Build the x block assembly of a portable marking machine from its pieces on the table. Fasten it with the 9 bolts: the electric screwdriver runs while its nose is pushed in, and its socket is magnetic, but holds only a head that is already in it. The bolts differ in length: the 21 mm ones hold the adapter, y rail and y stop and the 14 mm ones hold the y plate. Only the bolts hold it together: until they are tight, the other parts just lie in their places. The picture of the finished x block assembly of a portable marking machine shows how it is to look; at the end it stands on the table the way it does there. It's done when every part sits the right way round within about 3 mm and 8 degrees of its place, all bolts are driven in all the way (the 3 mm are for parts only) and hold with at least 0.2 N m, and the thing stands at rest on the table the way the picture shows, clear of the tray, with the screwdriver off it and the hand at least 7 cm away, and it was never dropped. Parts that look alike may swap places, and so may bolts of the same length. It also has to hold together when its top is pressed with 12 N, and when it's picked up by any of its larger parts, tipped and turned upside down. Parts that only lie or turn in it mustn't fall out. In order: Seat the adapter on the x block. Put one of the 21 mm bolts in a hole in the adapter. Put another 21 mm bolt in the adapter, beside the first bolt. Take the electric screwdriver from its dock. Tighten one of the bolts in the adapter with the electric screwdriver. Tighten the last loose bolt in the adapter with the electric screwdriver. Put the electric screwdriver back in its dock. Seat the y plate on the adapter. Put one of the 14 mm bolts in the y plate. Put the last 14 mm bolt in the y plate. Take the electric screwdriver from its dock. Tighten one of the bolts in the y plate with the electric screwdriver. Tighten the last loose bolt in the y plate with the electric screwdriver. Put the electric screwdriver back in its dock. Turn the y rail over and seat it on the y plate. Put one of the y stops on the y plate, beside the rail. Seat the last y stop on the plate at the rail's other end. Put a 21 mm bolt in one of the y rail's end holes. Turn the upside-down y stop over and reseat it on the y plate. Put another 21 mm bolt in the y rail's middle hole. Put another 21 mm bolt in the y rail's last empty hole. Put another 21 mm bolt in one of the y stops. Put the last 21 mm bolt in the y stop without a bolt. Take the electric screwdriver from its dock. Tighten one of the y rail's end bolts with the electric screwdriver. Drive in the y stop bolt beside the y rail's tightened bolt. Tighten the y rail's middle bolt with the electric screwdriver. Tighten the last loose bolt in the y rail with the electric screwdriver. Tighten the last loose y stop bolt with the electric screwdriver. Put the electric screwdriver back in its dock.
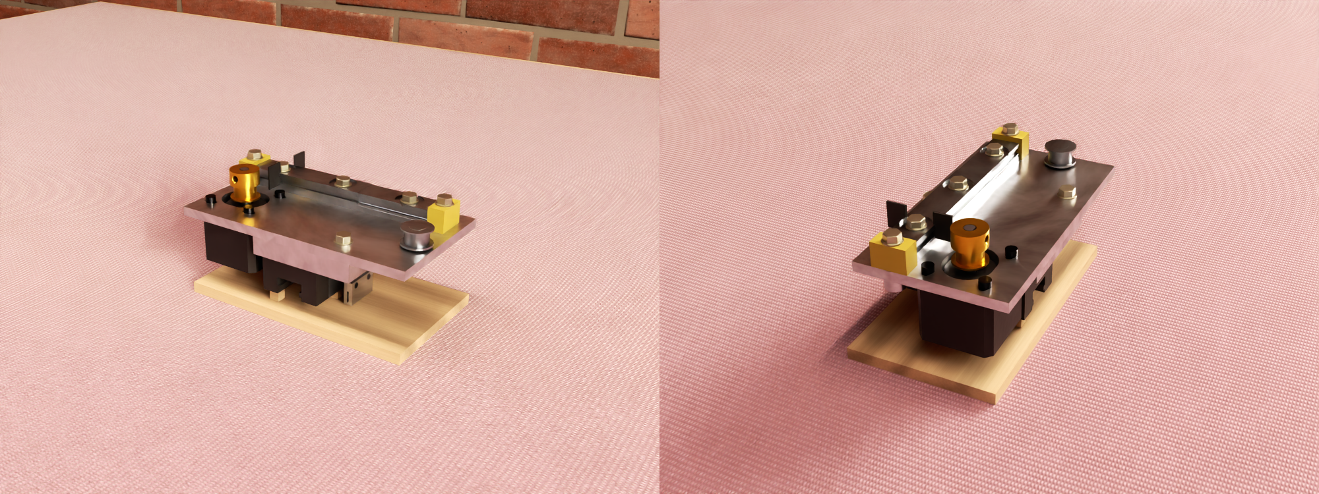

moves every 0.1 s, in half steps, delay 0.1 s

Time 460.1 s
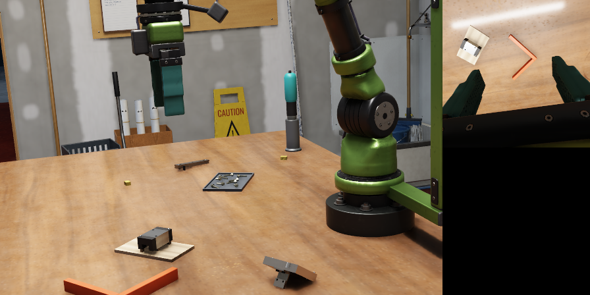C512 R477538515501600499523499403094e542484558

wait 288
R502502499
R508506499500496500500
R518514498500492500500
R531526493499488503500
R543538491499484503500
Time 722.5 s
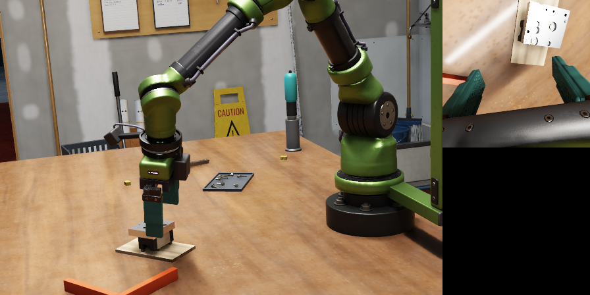C512 R470589535492596526518476595094e534491545

R543500408499468498500
R549502410499468498500
R552504413499466498500
R554504413499466498500e525502476
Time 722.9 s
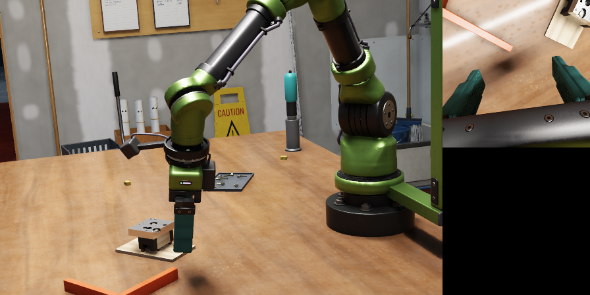C512 R480589515487596524495476597094e538491541

R557502416497468499500
R562500418497468499500
R565500421497468499500
R568504424497466499500
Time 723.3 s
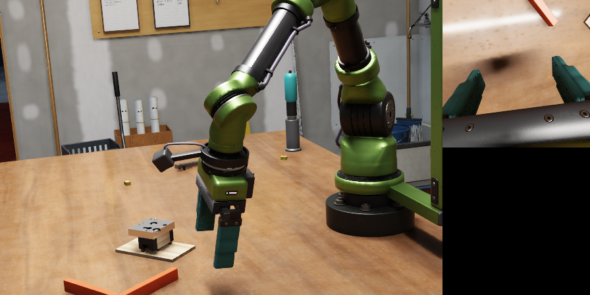C512 R492589498483597519471477593094e544491537

R574506427497466499500
R577506430496468499500e512502491
R580504433496468499500e505502496
R582502439496468499500e501502497
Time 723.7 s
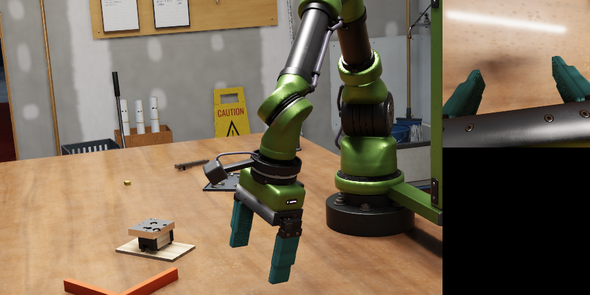C512 R509591482479597512449479584094e548491534

R585502440495470498500
R585504442495470498500e504506488
R588504443495468498500
R587502447495470498500e502508487
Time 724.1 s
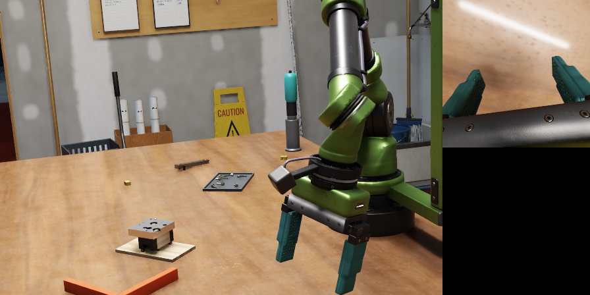C512 R527591470478598504431482570094e549492532

R591502452493470498500e500510487
R593502458493470498500e497510486
R597502463494470496500e499510485
R599500467494472496500
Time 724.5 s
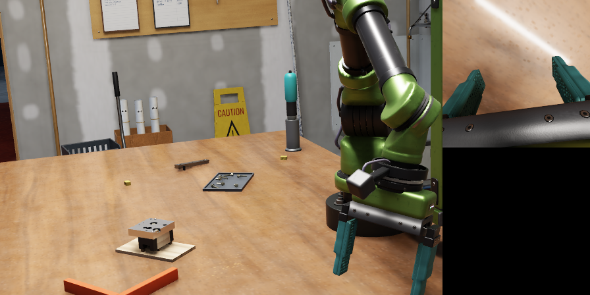C512 R547591460480598495417485554094e549494529

R601498468492472496500e504512482
R604498469492470495500e494520477
R601500474492472495500e493522475
R601502481494472494500e499524475
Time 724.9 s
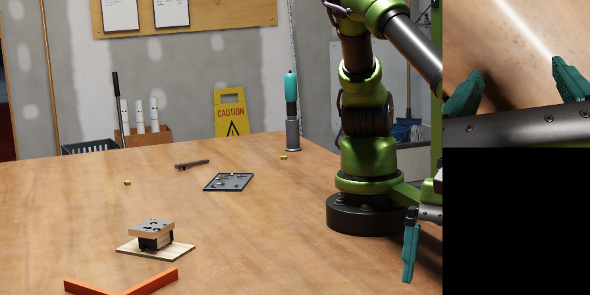C512 R568591454485598487407491535094e550497525

R602502489494472494500e501524474
R604502494492472495500e504524475
R605502496492474495500e504528471
R603504497494474494500e505534466
